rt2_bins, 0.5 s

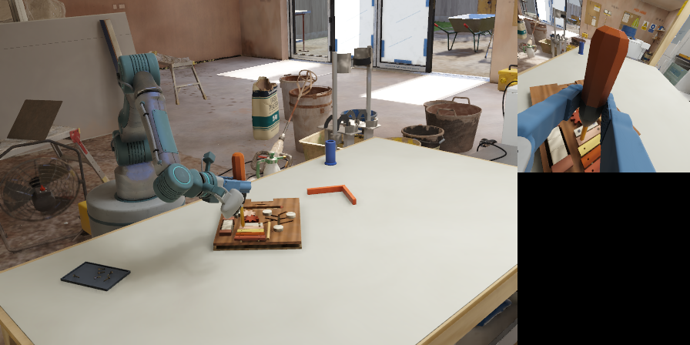R 577 32 162, -5 94 -33, 100 5 0, 33. Base. Camera 1688 -879 713, -71 62 -34, 67 74 -5

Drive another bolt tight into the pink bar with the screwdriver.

0 128 128 128 128 128 128 200 128 128 128
